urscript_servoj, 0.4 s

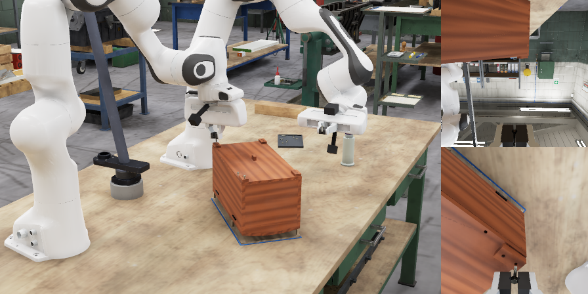R joints 17 2 49 137 -8 40 -191, 264 92 205, 6 -1 -100, -99 12 -7, 6. L joints -23 19 16 130 74 83 -148, 546 225 221, -3 -99 -15, 100 -3 0, 2. Camera 1131 -1455 757, -46 83 -32, 88 48 -1
servoj([0.2966, 0.0430, 0.8616, 2.3993, -0.1475, 0.7035, -3.3263]) # right
rq_move(236) # right
servoj([-0.3959, 0.3251, 0.2734, 2.2726, 1.2996, 1.4552, -2.5788]) # left
rq_move(249) # left

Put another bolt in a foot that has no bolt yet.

servoj([0.3011, 0.0504, 0.8604, 2.4148, -0.2004, 0.6701, -3.3414]) # right
rq_move(255) # right
rq_move(254) # left
